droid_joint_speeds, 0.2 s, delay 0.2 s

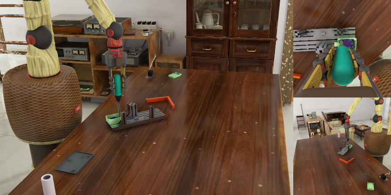R joints 8 0 39 107 -2 35 42, 467 -61 197, -2 -1 -100, -75 -66 2, 36. Torso joints 247. Base. Camera 1083 -1502 809, -29 87 -39, 95 29 -4

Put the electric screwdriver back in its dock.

[0.47, 0.02, -0.09, -0.09, 0.03, 0.16, -0.14, 1.00, 0.000, 0.000, 0.000, 0.00]
